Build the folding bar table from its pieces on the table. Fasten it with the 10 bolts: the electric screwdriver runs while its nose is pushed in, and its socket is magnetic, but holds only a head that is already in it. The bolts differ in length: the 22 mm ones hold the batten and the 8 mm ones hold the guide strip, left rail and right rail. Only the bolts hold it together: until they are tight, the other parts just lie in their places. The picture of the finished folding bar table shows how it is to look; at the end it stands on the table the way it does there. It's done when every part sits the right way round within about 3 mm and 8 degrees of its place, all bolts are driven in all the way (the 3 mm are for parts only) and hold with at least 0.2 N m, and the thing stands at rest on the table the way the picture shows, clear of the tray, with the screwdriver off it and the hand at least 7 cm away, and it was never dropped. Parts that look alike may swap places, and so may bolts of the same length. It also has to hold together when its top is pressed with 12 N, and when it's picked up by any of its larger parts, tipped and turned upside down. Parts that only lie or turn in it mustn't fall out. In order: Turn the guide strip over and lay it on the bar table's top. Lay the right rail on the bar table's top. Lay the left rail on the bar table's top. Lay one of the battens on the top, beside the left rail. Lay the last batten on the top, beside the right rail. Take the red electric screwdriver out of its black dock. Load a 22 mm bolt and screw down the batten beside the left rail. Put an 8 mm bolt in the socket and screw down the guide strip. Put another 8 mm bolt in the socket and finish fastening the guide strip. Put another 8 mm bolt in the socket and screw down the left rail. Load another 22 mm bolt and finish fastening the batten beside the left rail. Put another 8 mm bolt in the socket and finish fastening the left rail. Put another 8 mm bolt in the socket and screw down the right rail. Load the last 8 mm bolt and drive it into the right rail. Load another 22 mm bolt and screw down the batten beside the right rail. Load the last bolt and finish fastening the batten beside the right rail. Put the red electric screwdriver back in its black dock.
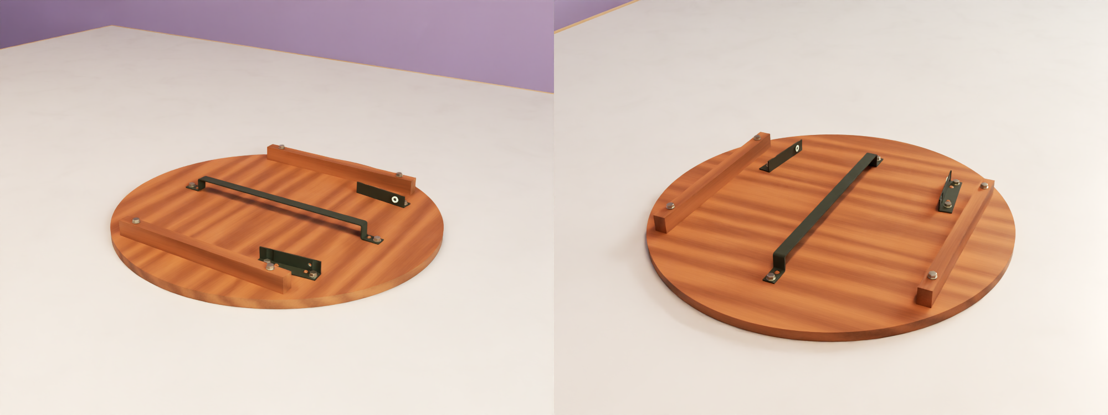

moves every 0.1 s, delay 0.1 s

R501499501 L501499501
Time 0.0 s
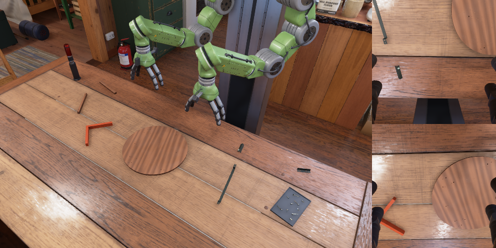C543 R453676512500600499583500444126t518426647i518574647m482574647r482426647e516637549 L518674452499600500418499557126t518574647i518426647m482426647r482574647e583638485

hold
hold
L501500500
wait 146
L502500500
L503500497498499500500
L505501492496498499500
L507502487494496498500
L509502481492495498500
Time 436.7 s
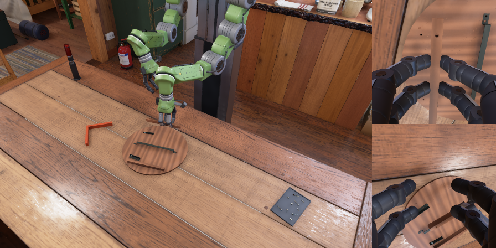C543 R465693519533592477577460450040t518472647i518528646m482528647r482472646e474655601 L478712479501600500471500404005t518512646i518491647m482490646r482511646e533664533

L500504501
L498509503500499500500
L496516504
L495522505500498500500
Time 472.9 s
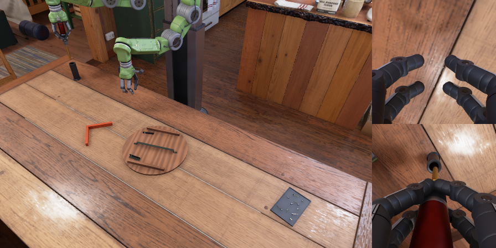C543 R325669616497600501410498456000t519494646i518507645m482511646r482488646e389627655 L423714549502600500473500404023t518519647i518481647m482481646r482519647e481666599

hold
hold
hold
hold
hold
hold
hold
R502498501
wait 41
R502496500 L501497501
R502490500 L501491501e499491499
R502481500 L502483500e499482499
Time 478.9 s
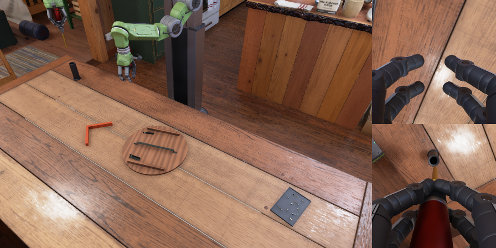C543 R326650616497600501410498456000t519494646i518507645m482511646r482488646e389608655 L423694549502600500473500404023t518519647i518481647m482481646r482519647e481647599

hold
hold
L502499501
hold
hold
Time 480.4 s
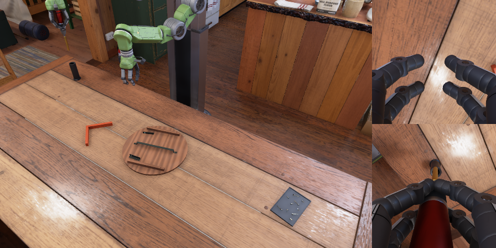C543 R332650606497600501410498456000t519494646i518507645m482511646r482488646e394608647 L430694539502600500473500404023t518519647i518481647m482481646r482519647e486647591

B519546500
B520551500
R501498500 B521556500
B523560500
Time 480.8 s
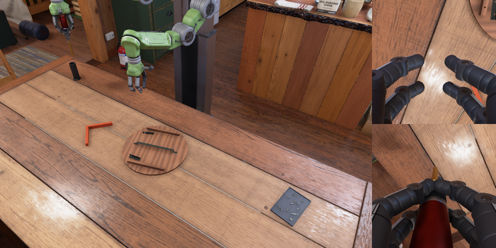C543 R344650589498600501410498456000t519494646i518507645m482511646r482488646e406608630 L441694522502600500473500404023t518519647i518481647m482481646r482519647e498647574

B525563501
B525566501
B526568500
B527570500
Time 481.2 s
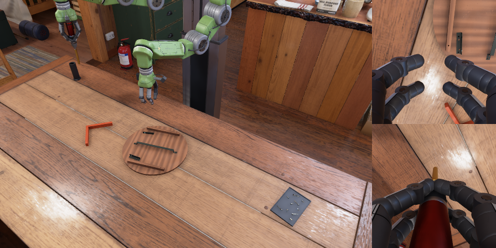C543 R360649565497600501410498456000t519494646i518507645m482511646r482488646e421608607 L458694498502600500474500404023t518519647i518481647m482481646r482519647e513647551

B528571500
B528572500
B528571500
B527571501
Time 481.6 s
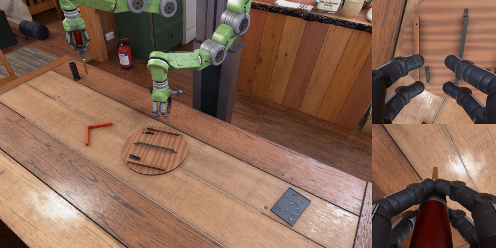C543 R378649539497600501410498456000t519494646i518507645m482511646r482488646e439608581 L476694472502600500473500404023t518519647i518481647m482481646r482519647e531647525

B526569501
B526567500
B525564500
B524561500
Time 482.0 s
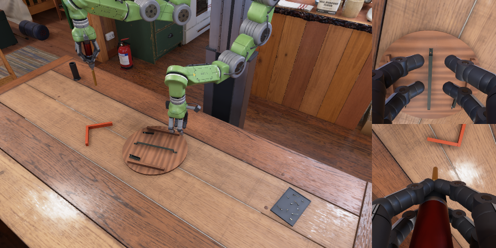C543 R398649511497600501410498456000t519494646i518507645m482511646r482488646e460608550 L495694444502600500474500404023t518519647i518481647m482481646r482519647e553647494

B522557500
B521553500
B519549500
B517544500
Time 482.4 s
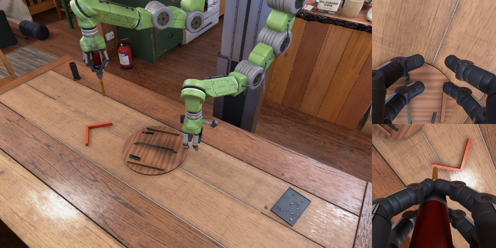C543 R410649493497600501410498456000t519494646i518507645m482511646r482488646e471608535 L507694426502600500474501404023t518519647i518481647m482481646r482519647e563647479

B514538500
B512532500
B510526500
B508520500
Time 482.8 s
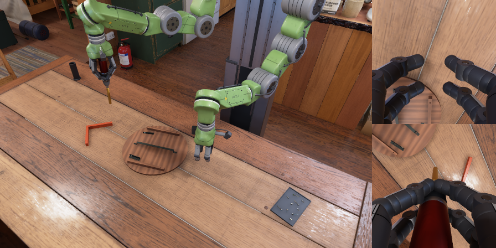C543 R420649478497600501410498456000t519494646i518507645m482511646r482488646e483608518 L518694411501600500474501404023t518519647i518481647m482481646r482519647e575647462

B505513500
hold
hold
hold
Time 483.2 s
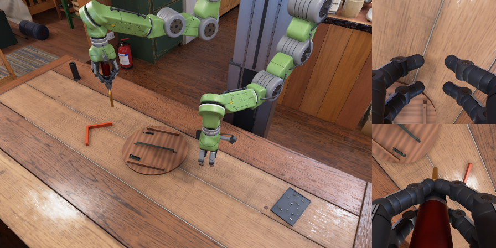C543 R422649475497600501410498456000t519494646i518507645m482511646r482488646e485608515 L520694408501600500474501404023t518519647i518481647m482481646r482519647e577647459

hold
hold
hold
hold
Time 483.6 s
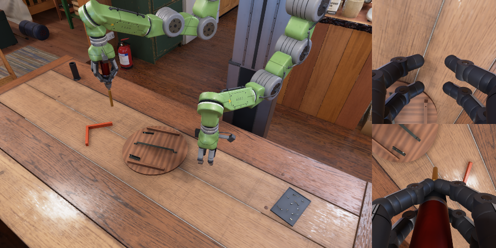C543 R421649476497600501410498456000t519494646i518507645m482511646r482488646e484608515 L519694409502600500474500404023t518519647i518481647m482481646r482519647e577647459

hold
hold
hold
hold
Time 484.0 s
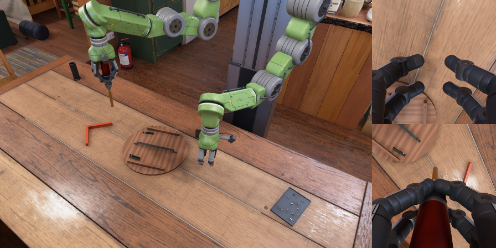C543 R421649476497600501410498456000t519494646i518507645m482511646r482488646e484608515 L519694409502600500474500404023t518519647i518481647m482481646r482519647e577647459

hold
hold
hold
hold
hold
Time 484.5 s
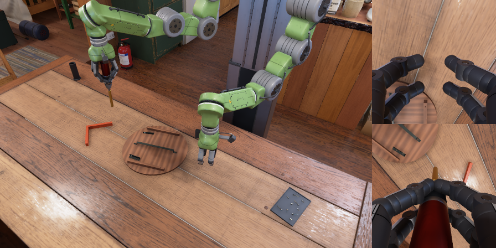C543 R421649476497600501410498456000t519494646i518507645m482511646r482488646e484608515 L519694409502600500474500404023t518519647i518481647m482481646r482519647e577647459

Lt500504502i500495502m500496502r500505502
Lt500520505i500480505m500481505r500520505
Lt500534504i500462504m500462504r500538504
Lt500547498i500454498m500454498r500546498
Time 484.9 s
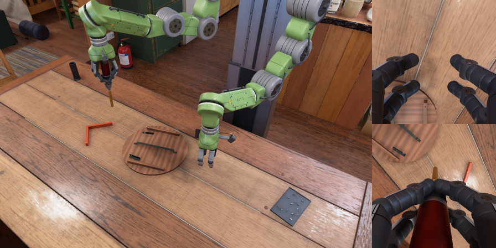C543 R421649476497600501410498456000t519494646i518507645m482511646r482488646e484608515 L519694409502600500474500404047t518532651i518469651m482469650r482531651e577647459

Lt500533496i500464495m500464495r500536495
Lt500521495i500480495r500520495
hold
hold
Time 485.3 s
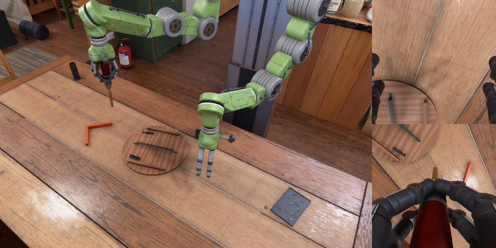C543 R421649476497600501410498456000t519494646i518507645m482511646r482488646e484608515 L519694409502600500474500404126t518574647i518427647m482427647r482573647e577647459

Lt500500499
Lt500499500
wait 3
L502499500500499500500
L505500500501497500500
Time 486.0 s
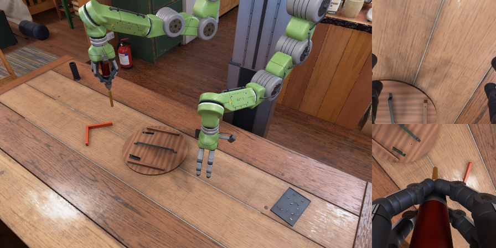C543 R421649476497600501410498456000t519494646i518507645m482511646r482488646e484608515 L519694409502600500474500404126t518574646i518426647m482427647r482574647e577647459

L510502499502493499500
L517504497503487498500
L523505495504481498500
L531507494505475497500
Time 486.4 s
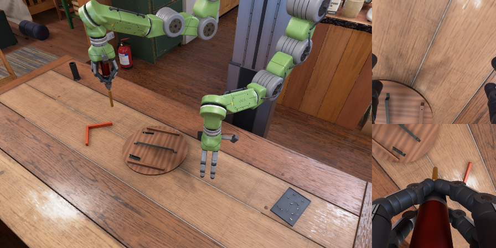C543 R421649476497600501410498456000t519494646i518507645m482511646r482488646e484608515 L522695408503600503484503401126t518574646i518426647m482427647r482574647e578647459

L536509493506470496500
L539510492507467496500
L541510492508466496500
L542511491508466496500
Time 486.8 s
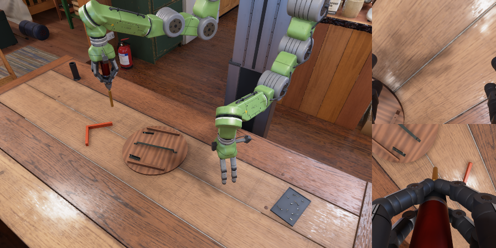C543 R421649476497600501410498456000t519494646i518507645m482511646r482488646e484608515 L536699405505599513525511404126t518574646i518426647m482427647r482574647e583646457

L542511491507467495500
L541511492507466495500
L541511493507466495500
L541510493507466496500
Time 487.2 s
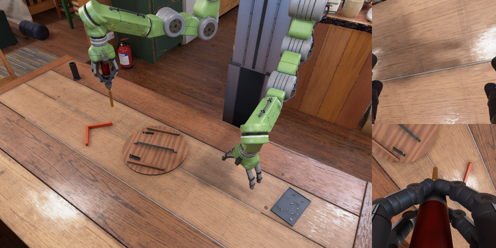C543 R421649476497600501410498456000t519494646i518507645m482511646r482488646e484608515 L553703402501597526568518429126t518574646i518426647m482427647r482574647e590645455

L541510492507466496500
L541510492508466496500
L541510492508467495500
L541510492507467495500e516501491
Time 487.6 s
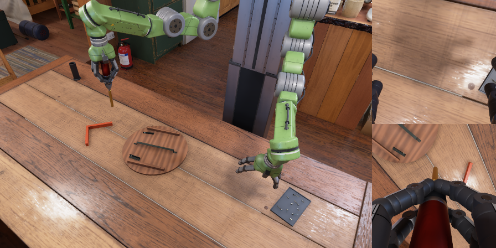C543 R421649476497600501410498456000t519494646i518507645m482511646r482488646e484608515 L570708399491593535594519472126t518574646i518426647m482427647r482574647e597644452

L541511492507466495500
L541511493507466495500
L541509493507467495500
L541510494506468496500
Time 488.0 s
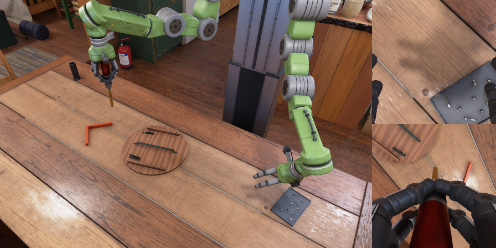C543 R421649476497600501410498456000t519494646i518507645m482511646r482488646e484608515 L588713395478590538595512528126t518574646i518426647m482427647r482574647e605643448

L538509494506469496500
L532508495505473496500
L525506496504479496500
L518505498503486498500
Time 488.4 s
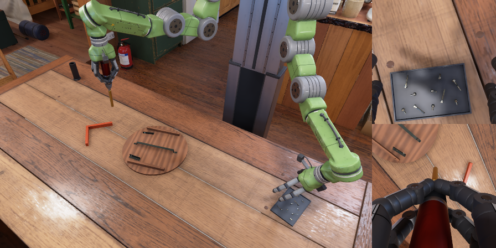C543 R422649476497600501410498456000t519494646i518507645m482511646r482488646e484608515 L601716392468588535578504562126t518574646i518426647m482427647r482574647e611642446

L512503499502491499500
hold
L501500502500499499500
L500499502
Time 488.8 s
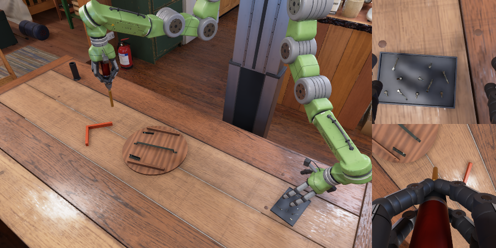C543 R422649476497600501410498456000t519494646i518507645m482511646r482488646e484608515 L607718391464587533568500573126t518574646i518426647m482427647r482574647e614642445

hold
hold
hold
hold
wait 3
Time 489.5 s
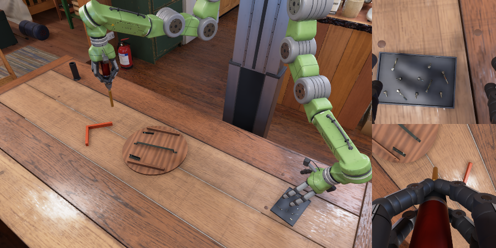C543 R422649476497600501410498456000t519494646i518507645m482511646r482488646e484608515 L607718392465587533568500573126t518574646i518426647m482427647r482574647e613642445

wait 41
Lt500499500r500499500
R503499500500499500500 L501500500t500493500i500506500m500506500r500494500
R508500497 L501500498499499499500t500488500i500512500m500511500r500489500
R515502493499497499500 L501501496498498497500t500488500i500511500m500511500r500489500
R522503490499495499500 L502503495497497496500t500491499i500510499m500510499r500490499
R531506485499492499500e515509498 L502504492496495495500t500494500i500510500m500511500r500490500
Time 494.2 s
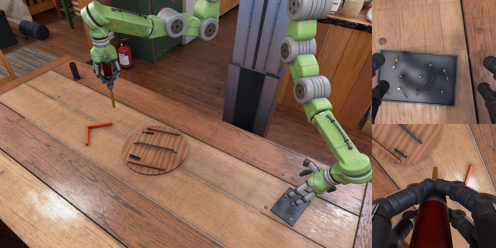C543 R425650473498600500412498453000t519494646i518507645m482511646r482488646e488609515 L607719390466589531567499574107t518561647i518438647m482438647r482562647e613643445

R539507481499491498500e518514497 L502505490495494493500t500496500i500511500m500511500r500489500
R544509478499489497500 L502506488494494492500t500495500i500512500m500512500r500488500e495506504
R546509477499489497500e519513497 L502507488494493492500t500494500i500511498m500511497r500489498
R547509476499489497500 L502506487494493492500t500492500i500511493m500511492r500489493e495501502
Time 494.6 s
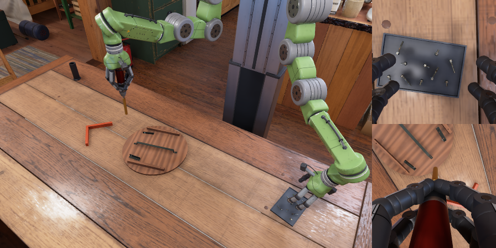C543 R439653466500600499418499443000t519494646i518507645m482511646r482489646e494613515 L608721386472593524561498579090t518555647i518450647m482450647r482550647e612646447

R547511477499489497500 L502507488494493491500t500492500i500512487m500513486r500488487
R547508476499488497500 L502505487494493491500t500491497i500512486m500512487r500488486
R548512476499488497500 L502508489494493491500t500491494i500511491m500511492r500489491
R547510476499489497500 L502507488494494491500t500491490i500511496m500510497r500489496
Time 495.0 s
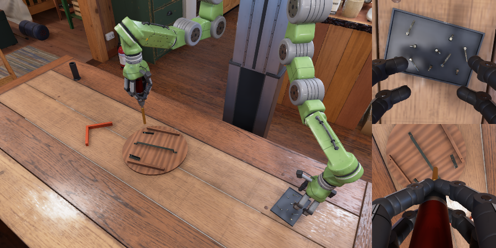C543 R459658456503600498428501431000t519494646i518507645m482511646r482489646e502618514 L609724380482597514553497585063t518545646i518466635m482467634r482534635e610646447

R547510476498489497500 L502507487494494492500t500489487i500510499m500510499r500490499
R546510477498489497500e512510493 L502507489494494493500t500489490i500512499m500513499r500488499
R546510476498489497500 L502506491494494493500t500491495i500513500m500513500r500487500e496502500
R545509477499489497500 L501507495496496494500t500494499i500511500m500507500r500489500
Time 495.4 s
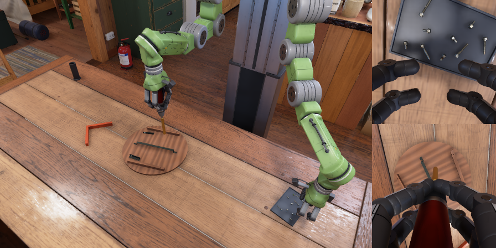C543 R481663444507600497442502419000t519494646i518506645m482511646r482489646e510623511 L610728374493600505543499590032t518529631i518481631m482482631r482519631e608649448

R544507477499489497500 L500506495497497496500t500495500i500505500m500505500r500495500
R540509481499490498500 L500509499t500495500i500503500m500503500r500497500
R533507483498492498500 L500506500t500491500
R524504488498494498500 L500503501t500487500i500501500r500499500
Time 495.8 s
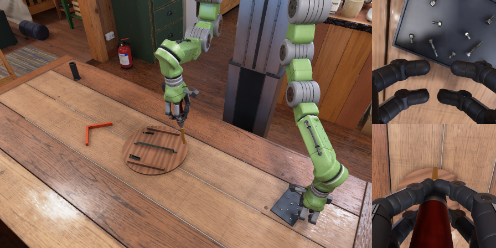C543 R496667436510599498453503412000t519494646i518506645m482510646r482489646e513623508 L610731372498600502540499592019t518523631i518488631m482488631r482512631e607648447

R516502493499496499500 L500502501t500495498i500506497m500506497r500494497
R509500498499498499500 Lt500493495i500513492m500513492r500487492
Lt500490493i500518488m500518488r500482488
Lt500491495i500512492m500513492r500487492
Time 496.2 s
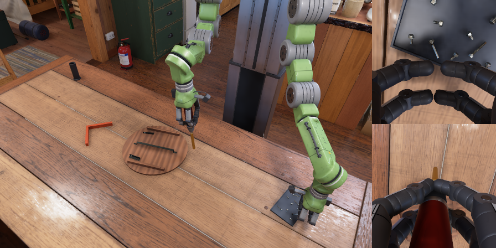C543 R504669432512599497459502409000t519494646i518506645m482510646r482489646e515624506 L610733372498600502540499592003t518513629i518494628m482494628r482506628e607649446

Lt500500503i500491505m500496503r500504503
hold
Lt500501503
hold
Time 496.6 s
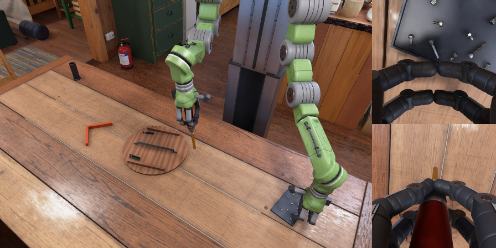C543 R504669432513599497459502409000t519494646i518506645m482510646r482489646e515624506 L610732372498600501540499592001t518510629i518493629m482492630r482508630e607649446

hold
Lm500499500r500501500
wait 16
L499501502
L497503502499499500500
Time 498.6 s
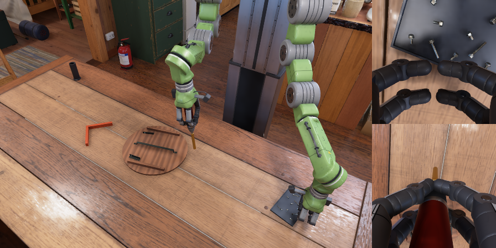C543 R504669432513599497459502409000t519494646i518506645m482510646r482489646e515624506 L610732372498600501540499592005t518511631i518489630m482490631r482510631e607649446

L495505503
L494506504500498499500
L494507504
L495507503499499500500
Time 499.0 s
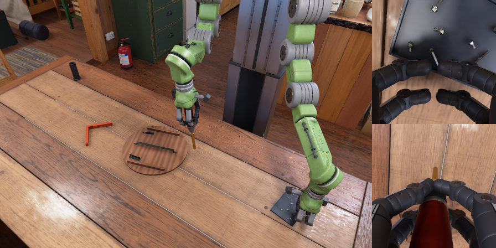C543 R504669432513599497459502409000t519494646i518506645m482510646r482489646e515624506 L608735373499600501538499593005t518511631i518489630m482490631r482510631e607649447

L497507502
L499505502
L500502501
L500501502
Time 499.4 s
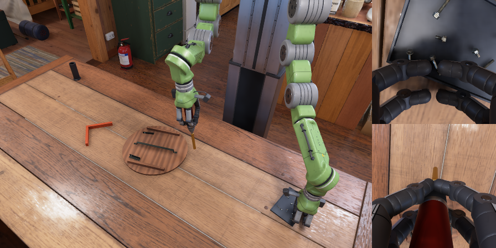C543 R504669432513599497459502409000t519494646i518506645m482510646r482489646e515624506 L607738373499600500537500593005t518511631i518489630m482490631r482510631e606650447

L499500501500499500500
Lt500499500i500501500m500501500r500498500
L500498501500500500500t500495500i500505500m500505500r500495500
Lt500495500r500495500
